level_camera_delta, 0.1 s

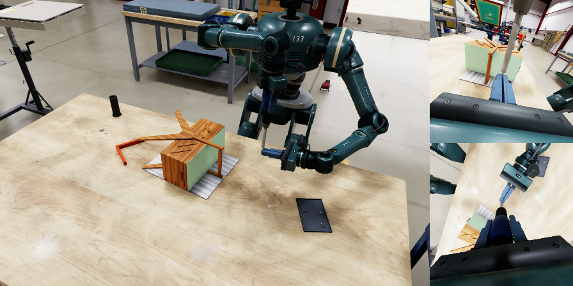R 183 506 857, 1 100 1, 31 0 -95, 35. L 193 698 853, -90 13 42, 43 0 90, 2. Base. Camera 860, 1 61 79, 100 -1 0

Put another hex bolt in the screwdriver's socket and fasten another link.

R500499500500519500466 L500499500500500500498 B500500500
